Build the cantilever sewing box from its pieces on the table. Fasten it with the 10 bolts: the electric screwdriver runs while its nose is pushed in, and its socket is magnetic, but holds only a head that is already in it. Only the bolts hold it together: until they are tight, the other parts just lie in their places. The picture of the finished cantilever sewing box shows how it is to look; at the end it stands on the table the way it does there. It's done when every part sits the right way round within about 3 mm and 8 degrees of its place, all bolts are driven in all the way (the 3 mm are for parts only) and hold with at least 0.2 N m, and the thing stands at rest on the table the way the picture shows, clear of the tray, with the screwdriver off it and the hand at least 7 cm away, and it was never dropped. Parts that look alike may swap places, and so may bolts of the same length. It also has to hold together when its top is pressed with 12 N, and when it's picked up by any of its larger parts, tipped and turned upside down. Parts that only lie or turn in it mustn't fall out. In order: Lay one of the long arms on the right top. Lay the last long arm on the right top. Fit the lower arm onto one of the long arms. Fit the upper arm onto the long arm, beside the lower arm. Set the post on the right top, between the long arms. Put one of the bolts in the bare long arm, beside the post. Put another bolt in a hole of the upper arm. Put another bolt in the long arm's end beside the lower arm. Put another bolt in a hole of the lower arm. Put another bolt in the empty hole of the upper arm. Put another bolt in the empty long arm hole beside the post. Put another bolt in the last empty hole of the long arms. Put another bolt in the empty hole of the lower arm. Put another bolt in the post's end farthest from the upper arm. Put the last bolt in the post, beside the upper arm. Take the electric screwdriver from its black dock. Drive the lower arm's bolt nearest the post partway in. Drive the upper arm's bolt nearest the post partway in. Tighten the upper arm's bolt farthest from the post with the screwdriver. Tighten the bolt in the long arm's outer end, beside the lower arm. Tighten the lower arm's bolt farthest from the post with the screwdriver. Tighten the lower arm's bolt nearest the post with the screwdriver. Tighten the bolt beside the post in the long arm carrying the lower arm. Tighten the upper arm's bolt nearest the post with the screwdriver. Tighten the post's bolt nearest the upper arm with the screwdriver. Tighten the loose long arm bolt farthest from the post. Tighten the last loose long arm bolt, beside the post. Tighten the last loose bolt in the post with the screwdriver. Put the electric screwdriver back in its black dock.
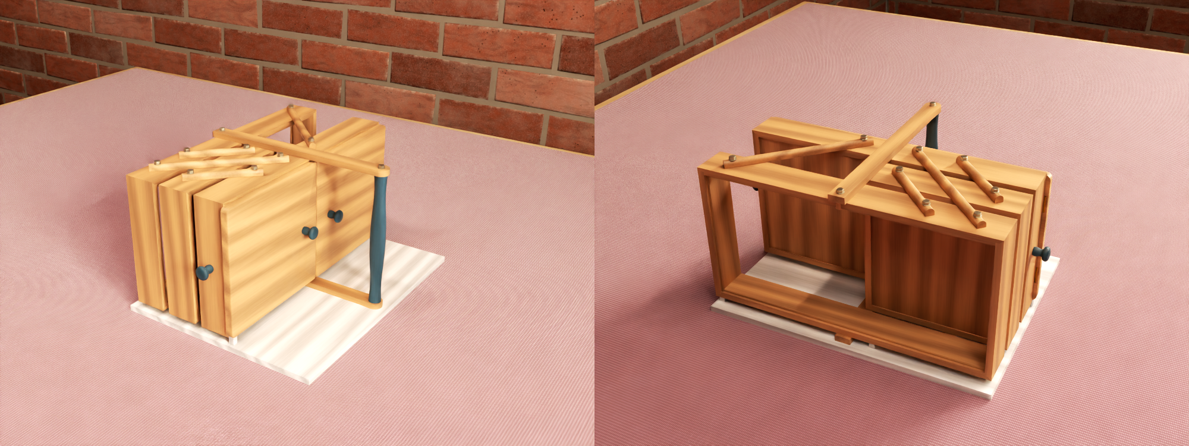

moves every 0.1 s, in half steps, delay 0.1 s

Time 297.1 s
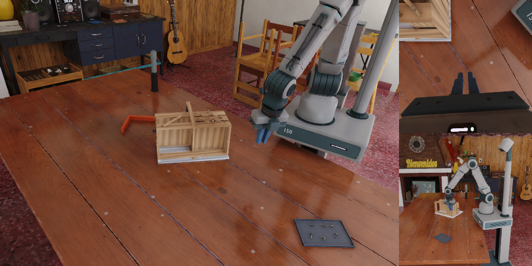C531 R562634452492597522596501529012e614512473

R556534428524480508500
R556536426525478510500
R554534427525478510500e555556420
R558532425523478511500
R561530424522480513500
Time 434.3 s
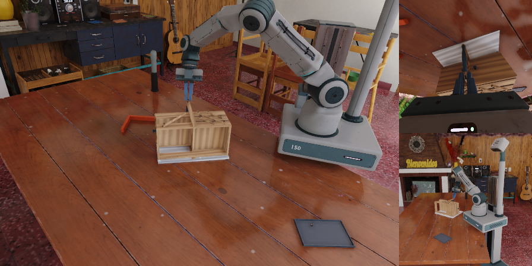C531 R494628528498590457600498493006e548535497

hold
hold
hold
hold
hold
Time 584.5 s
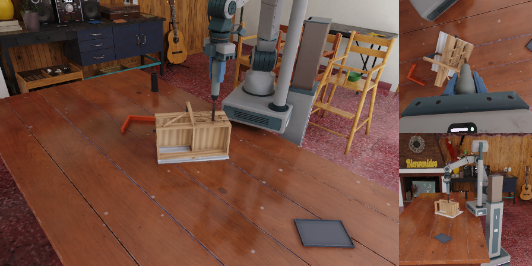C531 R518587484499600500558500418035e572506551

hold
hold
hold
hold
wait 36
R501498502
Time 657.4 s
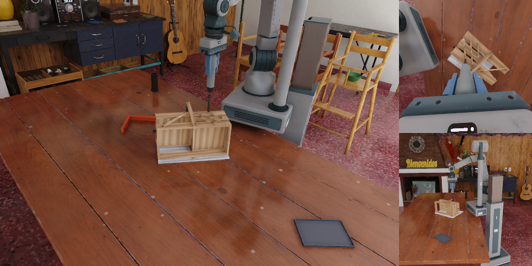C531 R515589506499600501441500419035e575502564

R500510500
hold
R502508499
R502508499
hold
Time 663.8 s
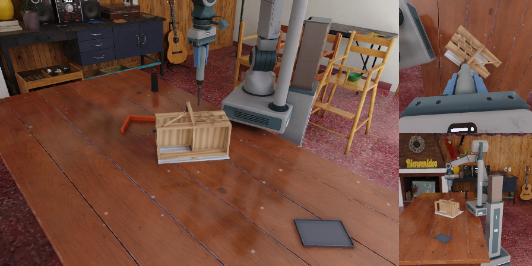C531 R504582505500600501441500419035e573504556

hold
hold
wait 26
R502502499
R502510499
R504518500
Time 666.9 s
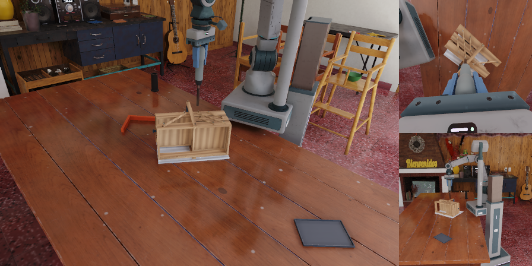C531 R504583504500600501441500419035e572504556

R506524500
R506522500
R502516499
R500510500
R498506501
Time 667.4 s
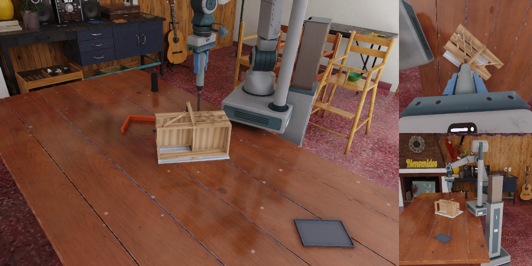C531 R504588504500600501441500419035e572504555

R499506498
hold
R500504500
hold
hold
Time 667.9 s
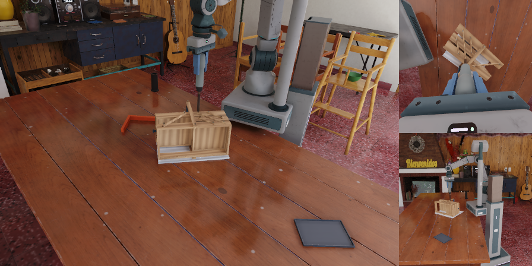C531 R504588504500600501441500419035e572505555

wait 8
R498504501
R498508501
R498512501
R500510500
R500508500
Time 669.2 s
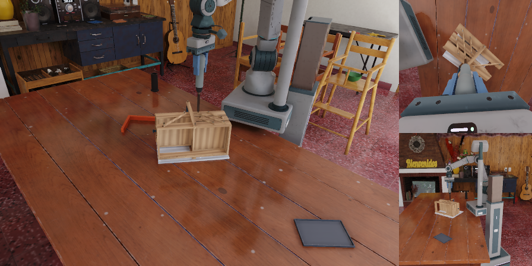C531 R504589504500600500441500419035e572505554

hold
hold
R500508500
hold
hold
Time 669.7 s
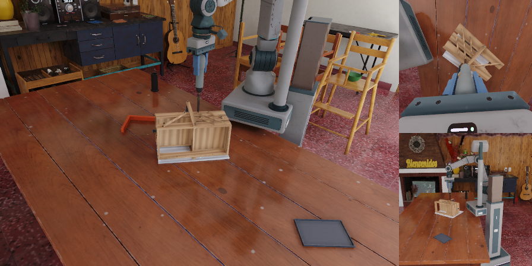C531 R504589504500600500441500419035e572505554

R500508500
R500508500
hold
R500508500
hold
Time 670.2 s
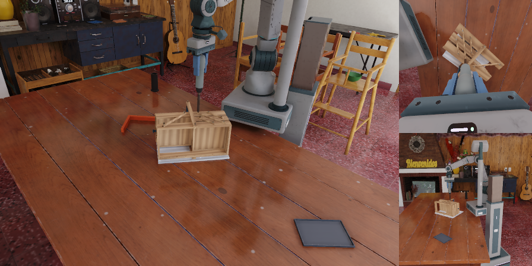C531 R504589504500600501441500419035e572505554

R500510500
hold
hold
hold
hold
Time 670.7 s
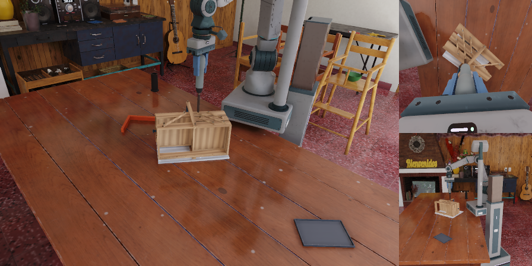C531 R504590504500600501441500419035e572505554

R500510500
hold
hold
R500510500
hold
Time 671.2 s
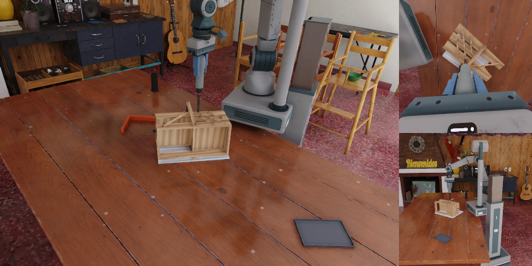C531 R504590504500600501441500419035e572505554

hold
hold
hold
hold
hold
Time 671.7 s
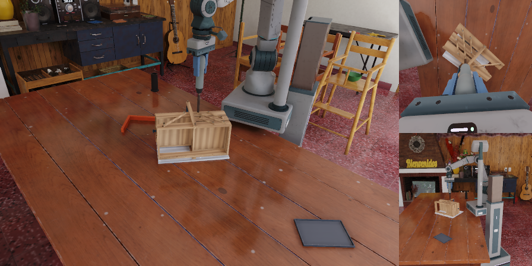C531 R504590504500600501441500419035e572505554

hold
hold
R500508500
hold
hold
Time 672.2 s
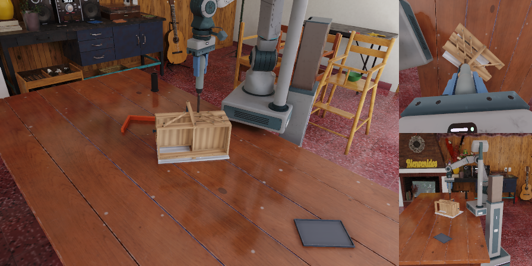C531 R504590504499600501441500419035e572505554

hold
hold
hold
hold
hold
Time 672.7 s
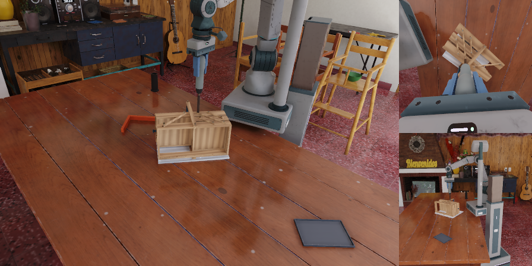C531 R504590504500600501441500419035e572505554

hold
hold
hold
hold
hold
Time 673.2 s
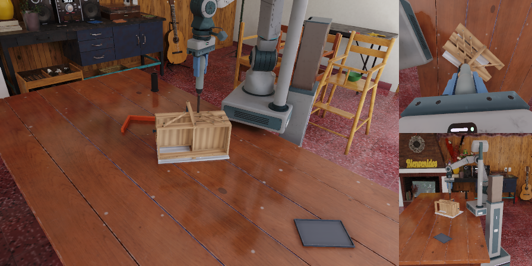C531 R504590504500600501441500419035e572505554

hold
hold
hold
hold
hold
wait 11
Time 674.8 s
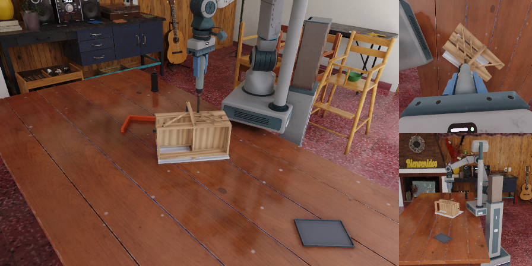C531 R504590504500600501441500419035e572505554

hold
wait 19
R500494500
R500466500
R503446501
R503444501
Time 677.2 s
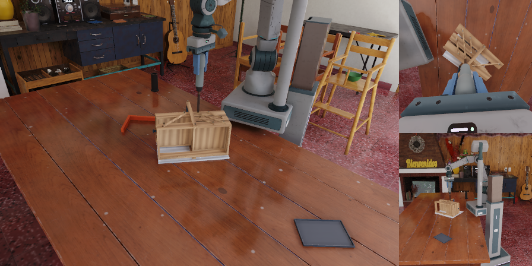C531 R504585504500600501441500419035e572504556

R503466490
R503490467
R503504452
R504506454
R503502467
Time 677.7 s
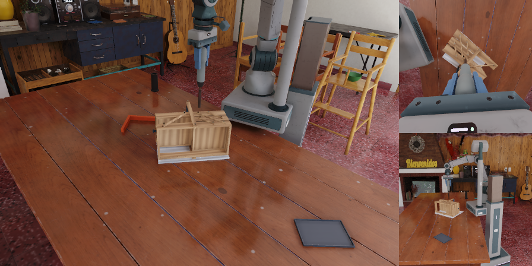C531 R505582496500600501441501419035e572506551

R501500485
hold
hold
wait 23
R503500501
R504508500
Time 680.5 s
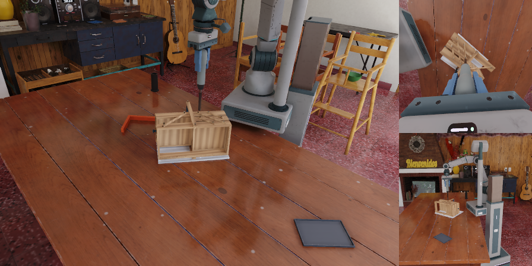C531 R505582494500600501441500419035e572506550

R504518499e505504492
R504526499
R504526499
R504518499
R502512499
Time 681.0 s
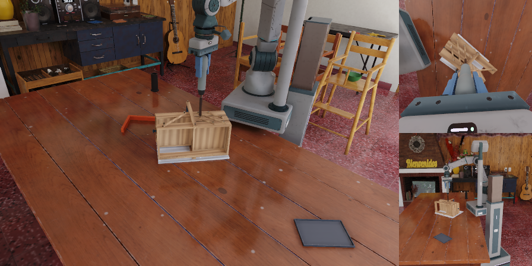C531 R506588494500600501441500419035e573507548

R500508500
R500508500
R500508500
hold
R500506500
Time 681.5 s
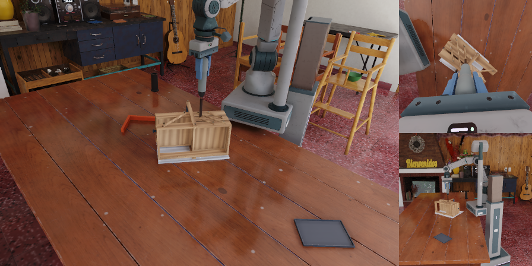C531 R506589493499600500441499419035e572507548

hold
hold
R502506499
hold
hold
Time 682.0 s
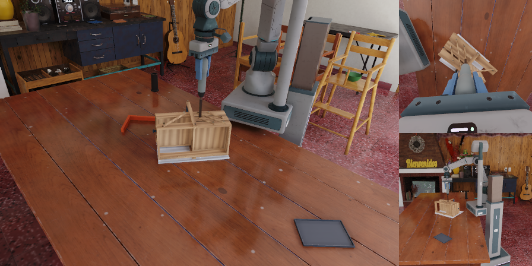C531 R506589494499600501441500419035e572507547

hold
hold
hold
hold
R500508500
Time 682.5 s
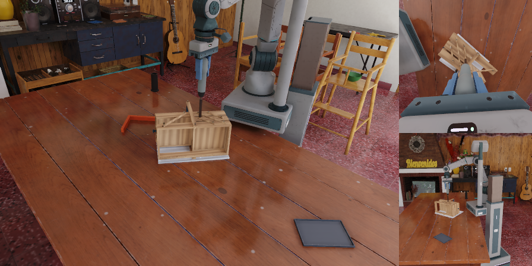C531 R506589494499600501441500419035e572507547

R501510502
R501510502
hold
R500508500
hold
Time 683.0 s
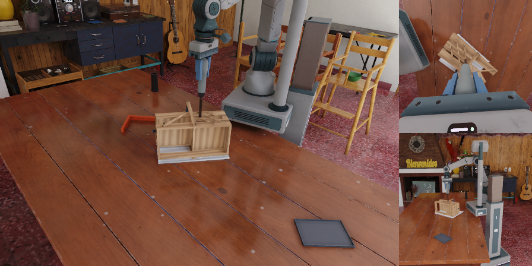C531 R506590494499600500441500419035e572507547

hold
R503508501
hold
R500508500
R500508500
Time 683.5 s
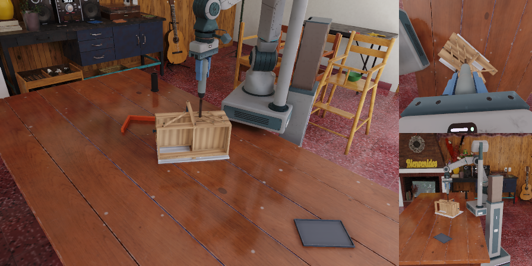C531 R506590494499600500441500419035e572507547

hold
hold
R501508502
hold
hold
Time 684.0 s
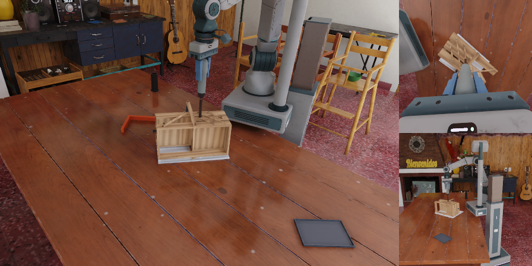C531 R506590494499600500441500419035e572507547

hold
hold
hold
hold
hold
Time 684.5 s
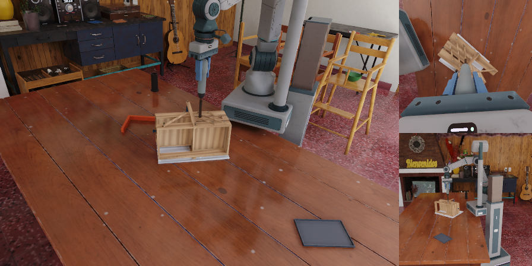C531 R506590494499600500441500419035e572507547

hold
hold
hold
hold
hold
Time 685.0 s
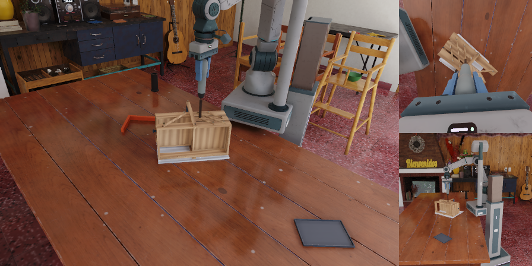C531 R506590494499600500441500419035e572507547

hold
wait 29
R502492499
R502462499
R503446501
R501446502
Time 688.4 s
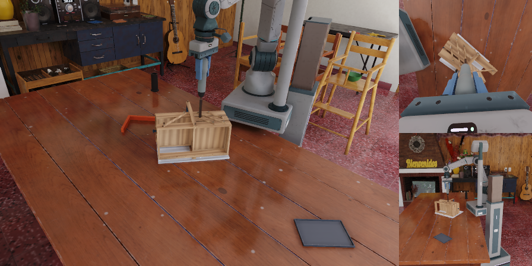C531 R506586493499600501441500419035e573507549

R497470491
R487490471
R480502452
R476506441e484530435
R479506444
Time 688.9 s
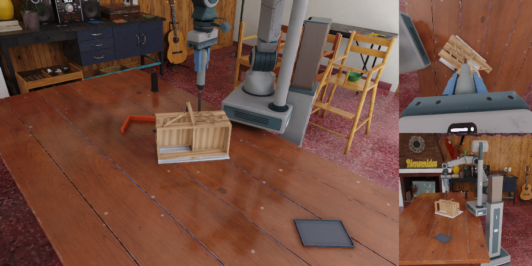C531 R504581487500600501441501419035e570510541

R485504459
R490500480
hold
hold
hold
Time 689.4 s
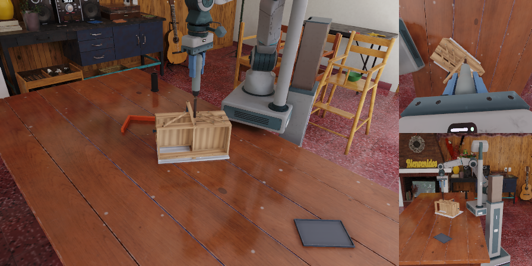C531 R501582479500600501441500419035e568513536

hold
hold
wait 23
R502504499
R504512499
R506520498
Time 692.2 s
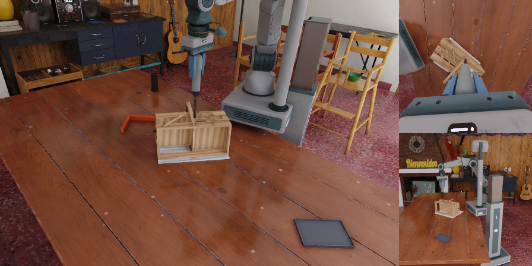C531 R501583479500600501441500419035e568514535

R506522498
R504518499
R502514499
R500508500
R500504500
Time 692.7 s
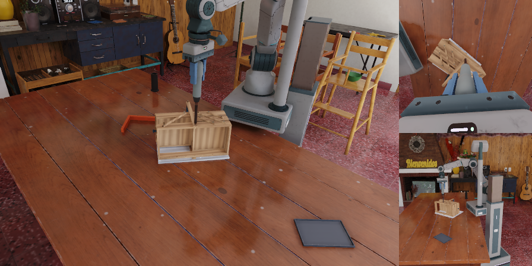C531 R502588479499600501441500419035e569514535

R500506500
R500506500
R500506500
R500506500
hold
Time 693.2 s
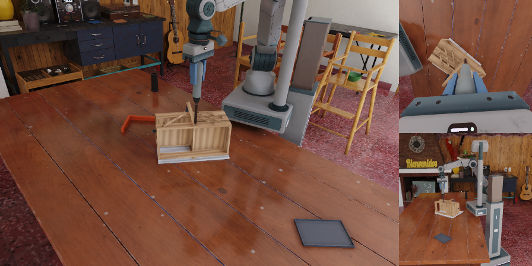C531 R502588479499600501441500419035e569514534

R500506500
hold
hold
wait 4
R500506500
R500510500
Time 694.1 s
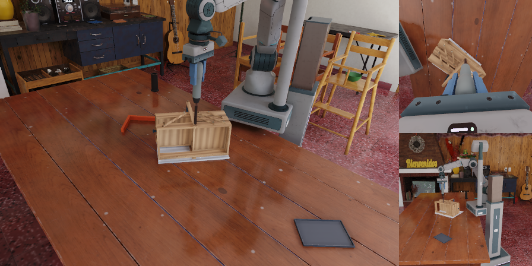C531 R502588479499600501441500419035e569514534

R501510502
hold
R502508499
hold
hold
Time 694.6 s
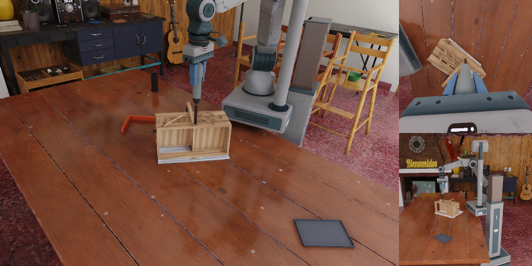C531 R502589479499600501441500419035e569514534

R501508502
hold
hold
hold
R500508500
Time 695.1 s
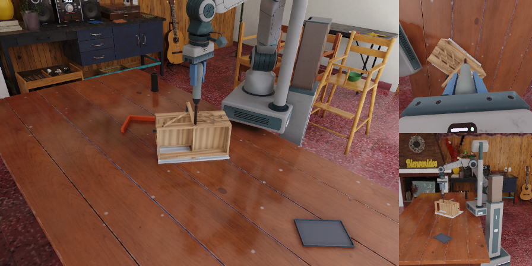C531 R502589479499600500441500419035e569514534

hold
hold
R502508499
R502510499
hold
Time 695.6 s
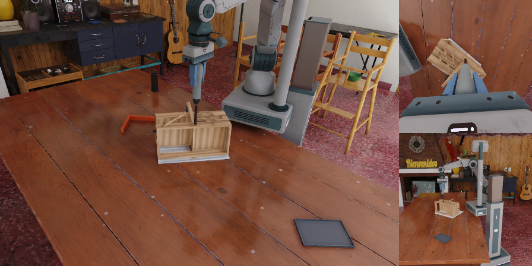C531 R502589479499600501441500419035e569514534

hold
R500508500
hold
hold
hold
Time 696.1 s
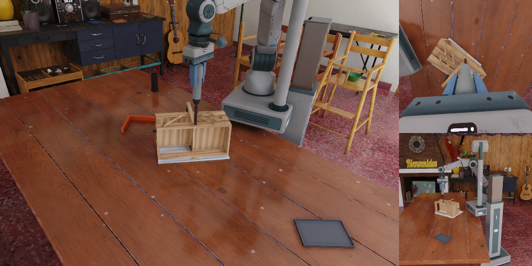C531 R502590479499600501441500419035e568514534

hold
R500510500
hold
hold
R501508502
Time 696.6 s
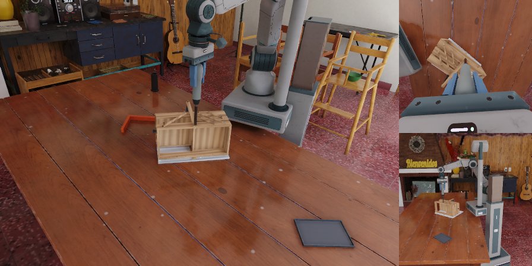C531 R502590479499600501441500419035e568514534

hold
hold
hold
hold
hold
